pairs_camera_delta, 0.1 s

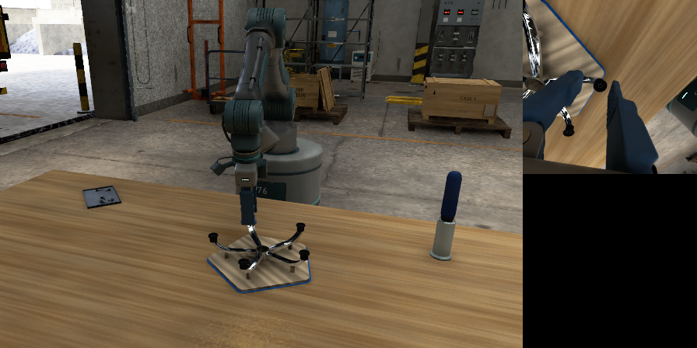R -28 87 1030, 4 85 52, 5 -52 85, 43. Base. Camera 1265, 1 -94 -34

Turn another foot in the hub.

position x=-4 y=-12 z=-10 rotation rx=-0.5 ry=+0.9 rz=+0.4 grip=-1 | base forward=+0 left=+0 turn_left=+0.0
